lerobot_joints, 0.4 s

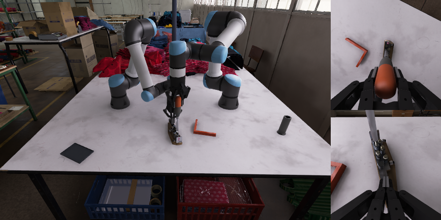R joints 55 26 134 188 125 -133, 348 -10 51, 69 0 -73, -1 -100 0, 0. L joints 32 11 94 104 92 54, 462 14 243, 1 2 -100, 38 -93 -2, 35. Camera 1267 -17 686, -85 -3 -52, -3 100 -1
{"right_j1.pos": 55.3, "right_j2.pos": 25.7, "right_j3.pos": 134.1, "right_j4.pos": 187.9, "right_j5.pos": 124.6, "right_j6.pos": -133.2, "right_grip.pos": 0, "left_j1.pos": 32.4, "left_j2.pos": 10.6, "left_j3.pos": 93.7, "left_j4.pos": 104.0, "left_j5.pos": 91.5, "left_j6.pos": 54.5, "left_grip.pos": 41}

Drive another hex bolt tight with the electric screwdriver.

{"right_j1.pos": 55.1, "right_j2.pos": 26.4, "right_j3.pos": 134.1, "right_j4.pos": 188.2, "right_j5.pos": 124.1, "right_j6.pos": -133.3, "right_grip.pos": 0, "left_j1.pos": 32.4, "left_j2.pos": 10.7, "left_j3.pos": 94.3, "left_j4.pos": 104.7, "left_j5.pos": 91.5, "left_j6.pos": 54.5, "left_grip.pos": 30}
